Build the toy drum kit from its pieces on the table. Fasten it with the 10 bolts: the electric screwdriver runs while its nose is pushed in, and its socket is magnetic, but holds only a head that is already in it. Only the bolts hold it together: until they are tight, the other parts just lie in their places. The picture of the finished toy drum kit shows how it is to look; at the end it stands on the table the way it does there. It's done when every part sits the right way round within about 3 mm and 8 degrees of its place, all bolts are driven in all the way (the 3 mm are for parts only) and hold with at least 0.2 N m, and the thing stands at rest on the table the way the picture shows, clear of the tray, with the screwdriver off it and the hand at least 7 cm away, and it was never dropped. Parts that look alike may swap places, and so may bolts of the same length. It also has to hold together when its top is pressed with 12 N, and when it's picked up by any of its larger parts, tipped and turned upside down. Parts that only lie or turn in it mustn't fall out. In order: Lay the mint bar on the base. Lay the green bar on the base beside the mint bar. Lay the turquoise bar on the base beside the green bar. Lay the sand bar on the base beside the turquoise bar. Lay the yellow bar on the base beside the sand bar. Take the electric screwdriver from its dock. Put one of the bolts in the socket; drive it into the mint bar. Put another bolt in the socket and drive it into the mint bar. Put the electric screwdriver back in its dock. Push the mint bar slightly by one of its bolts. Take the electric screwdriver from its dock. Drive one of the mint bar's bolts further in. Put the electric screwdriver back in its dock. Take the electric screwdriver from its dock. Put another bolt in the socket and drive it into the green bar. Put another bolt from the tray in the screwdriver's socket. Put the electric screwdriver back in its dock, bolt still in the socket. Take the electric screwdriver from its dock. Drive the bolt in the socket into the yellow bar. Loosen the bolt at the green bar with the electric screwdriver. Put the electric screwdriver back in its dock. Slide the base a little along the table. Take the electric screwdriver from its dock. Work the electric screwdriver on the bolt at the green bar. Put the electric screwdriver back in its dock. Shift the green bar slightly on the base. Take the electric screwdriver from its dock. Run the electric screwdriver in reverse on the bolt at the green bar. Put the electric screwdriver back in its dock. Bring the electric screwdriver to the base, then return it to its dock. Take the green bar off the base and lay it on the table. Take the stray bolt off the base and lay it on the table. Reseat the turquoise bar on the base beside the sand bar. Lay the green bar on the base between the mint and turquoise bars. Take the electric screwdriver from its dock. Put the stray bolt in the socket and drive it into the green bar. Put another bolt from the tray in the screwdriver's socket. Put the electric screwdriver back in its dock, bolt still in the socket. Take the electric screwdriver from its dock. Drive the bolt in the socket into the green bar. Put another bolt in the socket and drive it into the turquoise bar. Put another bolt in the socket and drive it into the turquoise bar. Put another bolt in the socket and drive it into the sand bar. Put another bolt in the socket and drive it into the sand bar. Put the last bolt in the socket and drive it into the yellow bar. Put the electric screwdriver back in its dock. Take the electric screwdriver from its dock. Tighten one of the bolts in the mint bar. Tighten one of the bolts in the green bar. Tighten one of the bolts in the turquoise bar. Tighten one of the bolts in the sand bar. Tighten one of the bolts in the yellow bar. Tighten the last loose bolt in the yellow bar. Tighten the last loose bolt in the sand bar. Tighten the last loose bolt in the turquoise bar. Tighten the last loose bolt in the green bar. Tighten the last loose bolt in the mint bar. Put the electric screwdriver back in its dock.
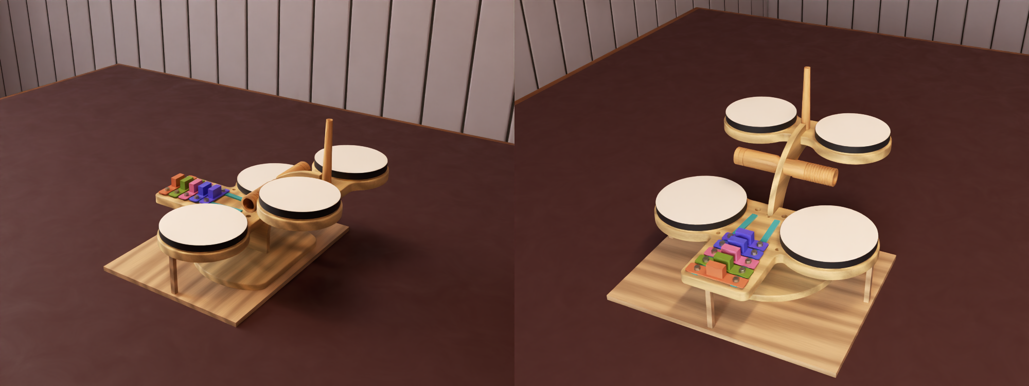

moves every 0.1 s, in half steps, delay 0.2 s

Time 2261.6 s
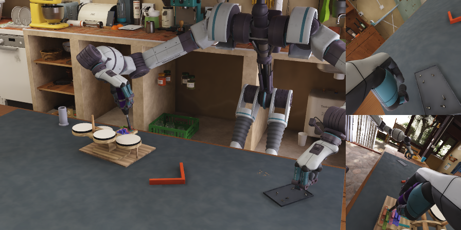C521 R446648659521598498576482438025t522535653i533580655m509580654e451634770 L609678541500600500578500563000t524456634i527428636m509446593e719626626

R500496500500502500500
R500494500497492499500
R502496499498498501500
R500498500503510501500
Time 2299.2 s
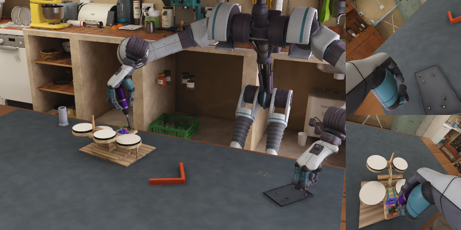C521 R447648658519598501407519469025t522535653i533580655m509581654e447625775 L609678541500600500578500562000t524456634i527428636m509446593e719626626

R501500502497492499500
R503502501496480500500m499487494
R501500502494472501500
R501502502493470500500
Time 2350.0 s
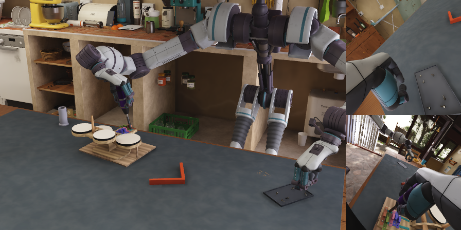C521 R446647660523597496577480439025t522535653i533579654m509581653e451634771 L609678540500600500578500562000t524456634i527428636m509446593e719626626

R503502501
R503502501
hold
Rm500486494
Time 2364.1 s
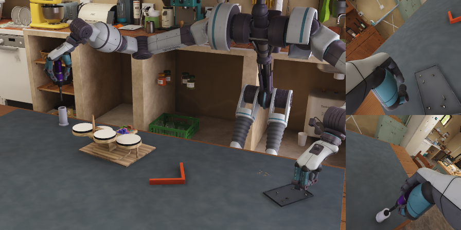C521 R363634717497600501406497466025t522535653i533579654m509581653e455619812 L609678541500600500578500562000t524456634i527428636m509446593e719626626

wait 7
R500498500
R500504500
R501512502
R501522502
R501532502498500501500
R501544502
R501552502
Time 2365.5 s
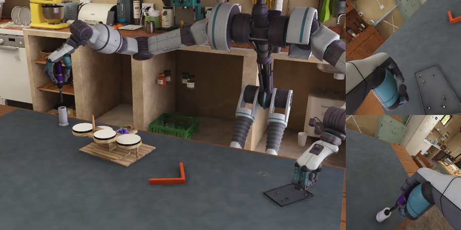C521 R363638717497600501406497466025t522535653i533579654m509581653e457622812 L609678541500600500578500562000t524456634i527428636m509446593e719626626

R500556500
R500558500
R501556502
R503546501
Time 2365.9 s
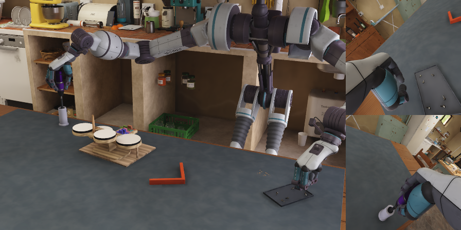C521 R363649717497600500406497466025t522535653i533579654m509581654e460628812 L609678541500600500578500563000t524456634i527428636m509446593e719626626

R503532501
R503518501
R500508500
hold
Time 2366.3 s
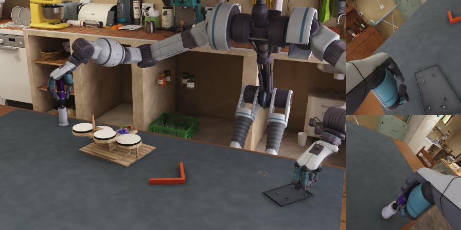C521 R364658717497600500406497466025t522535653i533579654m509581654e462631813 L609678541500600500578500562000t524456634i527428636m509446593e719626626

hold
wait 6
R502500499
R502504499
R502508499
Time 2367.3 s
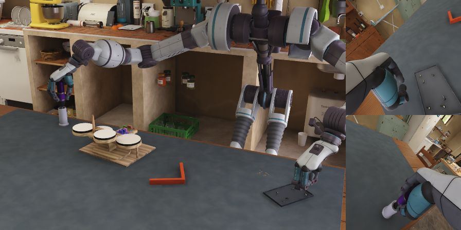C521 R364660717496600500406497466025t522535653i533579654m509581654e462632813 L609678541500600500578500562000t524456634i527428636m509446593e719626626

R501510502
R501514502
R500514500
R500510500
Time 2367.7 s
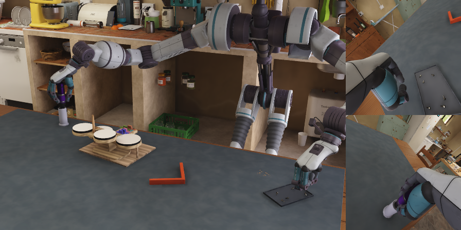C521 R364662717497600500406497466025t522535653i533579654m509581654e462633813 L609678541500600500578500562000t524456634i527428636m509446593e719626626

R500504500
hold
R503500501
hold
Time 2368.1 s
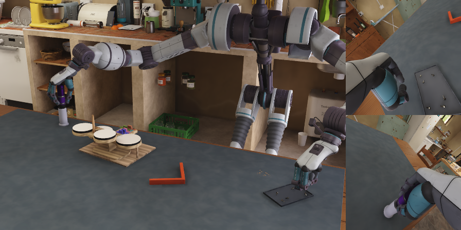C521 R363664717496600500406497466025t522535653i533579654m509581653e463633813 L609678541500600500578500563000t524456634i527428636m509446593e719626626

R503500501499500498500
hold
hold
hold
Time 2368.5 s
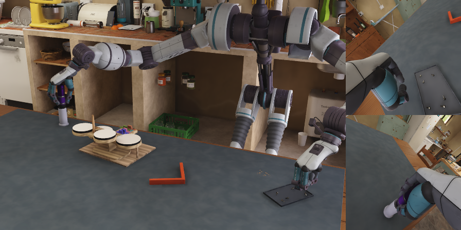C521 R364664717497600500406497466025t522535653i533579654m509581653e463634813 L609678541500600500578500562000t524456634i527428636m509446593e719626626

Rt501522493i499492498
R500502500t500511497i499496499m500494498
Rt500499500i499500500m500499500
R503500501i500501500m500501500
R503498501
Rt500499500i500501500
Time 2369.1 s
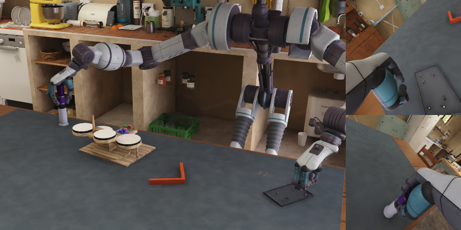C521 R363664717497600500406497466027t522534653i533580655m509582654e463634813 L609678541500600500578500563000t524456634i527428636m509446593e719626626

Ri500501500m500501500
Rt500494500i499506500m500505500
Rt500492500i499510500m500510500
Rt500490500i500513499m500513500
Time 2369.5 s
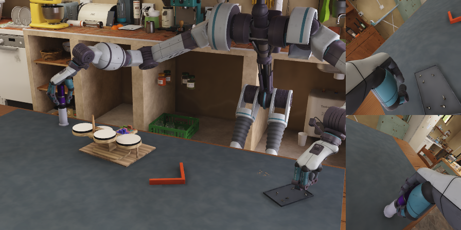C521 R364664717497600500406497466033t522531653i534584655m509585654e463633813 L609678541500600500578500562000t524456634i527428636m509446593e719626626

Rt500490500i500511500m500511500
Rt500490500i500508500m500508500
Rm500503500
hold
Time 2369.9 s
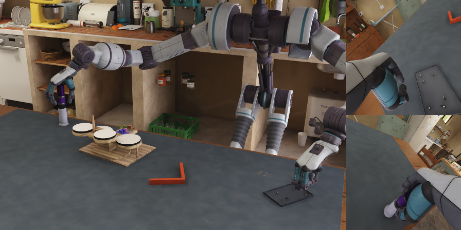C521 R364664717497600500406497466057t522521653i533597654m509598654e463633813 L609678541500600500578500562000t524456634i527428636m509446593e719626626

hold
hold
R498500501
R498498501
R497498499
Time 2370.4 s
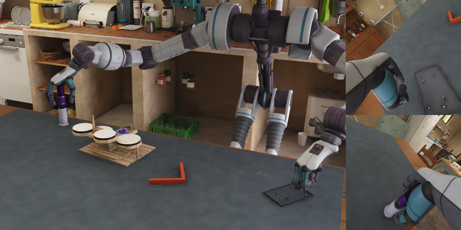C521 R364664717497600500406497466064t522516653i533600655m509600654e463633813 L609678541500600500578500562000t524456634i527428636m509446593e719626626

R499498498
hold
hold
hold
R499494498
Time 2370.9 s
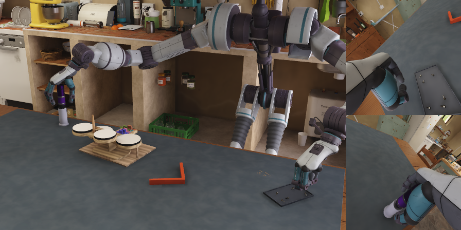C521 R363663717497600500406497466064t522516653i533600655m509600654e462633812 L609678541500600500578500563000t524456634i527428636m509446593e719626626

R499484498
R499470498
R500456500e490476504
R498444501
R499434503
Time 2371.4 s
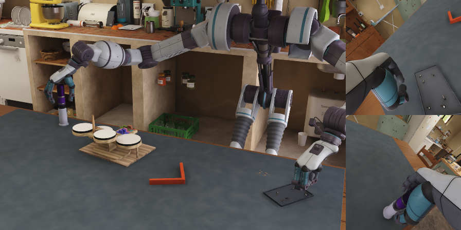C521 R363658717497600500406497466064t522516653i533600655m509600654e461630812 L609678541500600500578500563000t524456634i527428636m509446593e719626626

R499432503
R497430502t500501500
R497430499t500497500i500504500m500503500
R501432497
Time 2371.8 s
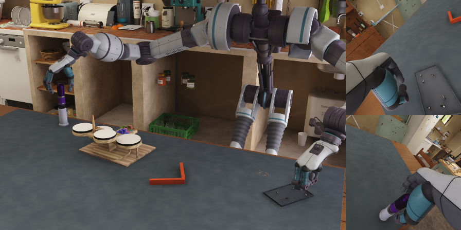C521 R363646717497600500406497466064t522516653i533600655m509600654e458624812 L609678541500600500578500562000t524456634i527428636m509446593e719626626

R502436496
R502444496
R502454496
R502466499
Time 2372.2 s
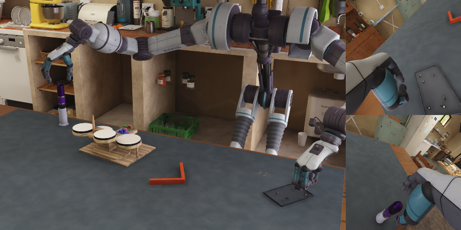C521 R363630716497600500406497466070t522513653i533603655m509603654e455618811 L609678541500600500578500563000t524456634i527428636m509446593e719626626

R503482501
hold
hold
hold
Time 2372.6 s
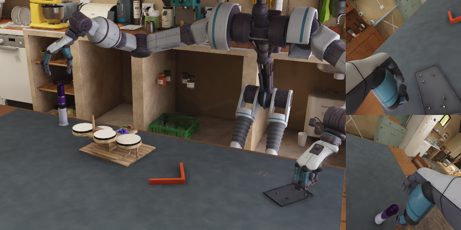C521 R363626716497600500406497466070t522513653i533603655m509603654e454616811 L609678541500600500578500562000t524456634i527428636m509446593e719626626

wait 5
Re502522487
Re503538475
Re503544470
Re503540470
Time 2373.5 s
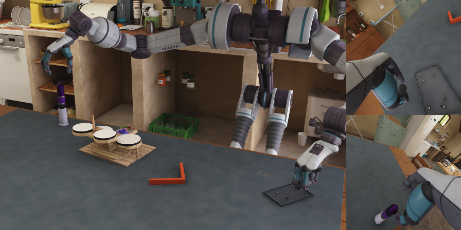C521 R364626716497600500406497466070t522513653i533603655m509603654e454620808 L609678541500600500578500563000t524456634i527428636m509446593e719626626

Re503542467
Re505538466
R500500500
hold
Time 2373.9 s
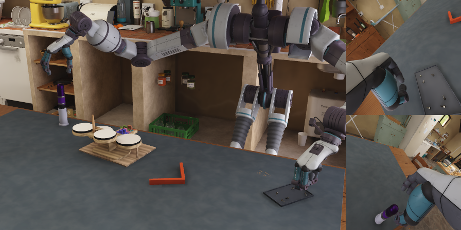C521 R363626716497600499406497466070t522513653i533603655m509603654e455628801 L609678541500600500578500563000t524456634i527428636m509446593e719626626

hold
hold
hold
hold
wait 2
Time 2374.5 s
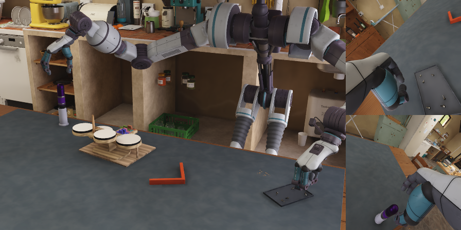C521 R363626716497600500406497466070t522513653i533603655m509603654e455629801 L609678541500600500578500562000t524456634i527428636m509446593e719626626

Rt500496501i499505501m500493498
Rt499488501i495513501m498470484
Rt500481500i491520499m498457463
Rt500481498i492518498m500466453
Rt500486498i493511498m501483463
Rt500492498i497505498
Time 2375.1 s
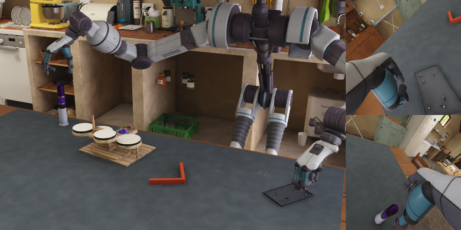C521 R363626716497600500406497466076t521497654i526621655m507564626e455629801 L609678541500600500578500562000t524456634i527428636m509446593e719626626

Rm501497491
Rm500499493
hold
hold
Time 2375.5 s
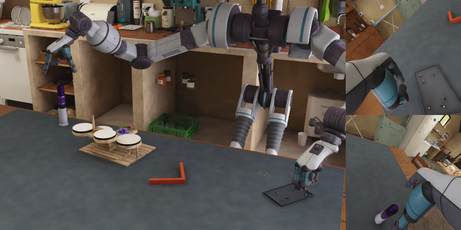C521 R363626716497600500406497466083t521486652i522625654m508554597e455629801 L609678541500600500578500563000t524456634i527428636m509446593e719626626

R502500496501498502500t500508501i499497500
R510498489505494504500t500511501i499493500
R520496476513486506500t500513501i499492499
R533492458520478509500t500511501i500493499
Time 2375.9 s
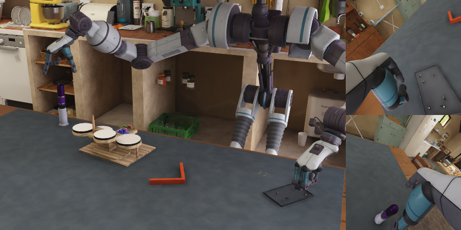C521 R364626716496600500406497465076t521491652i522620656m508554593e455628801 L609678541500600500578500562000t524456634i527428636m509446593e719626626

R546488441526470515500t500511500i500493499
R559488428530462519500t500511500i500491500
R565488422532460520500t500510497i500490496e479448497
R566490424531460523500t501510490i501490490
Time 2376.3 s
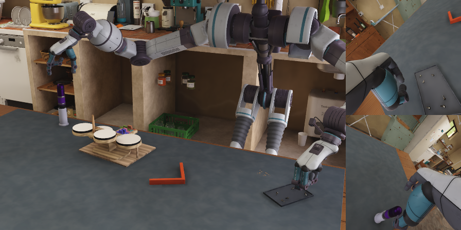C521 R371624707486598515414495449056t521506653i521610654m508554593e452620801 L609678541500600500578500563000t524456634i527428636m509446593e719626626

R565490427529458524500t502511483i502490485
R564492429526458526500t502509483i503491485
R564494429522458528500t501506490i502491491
R563500428522458531500t501507496i502491496
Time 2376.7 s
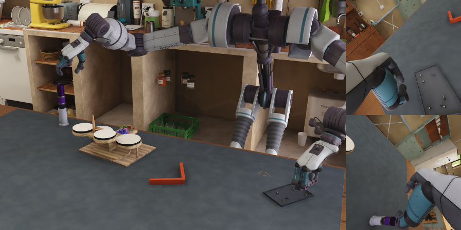C521 R385621690459586530436497423031t524522637i524593639m508554593e448608800 L609678540500600500578500563000t524456634i527428636m509446593e719626626

R562504426518458533500t500509499i501490499
R564508425517458534500t500509500i501490500
R564510429515458535500i501490500
R563512430511458536500t500506500i500495500
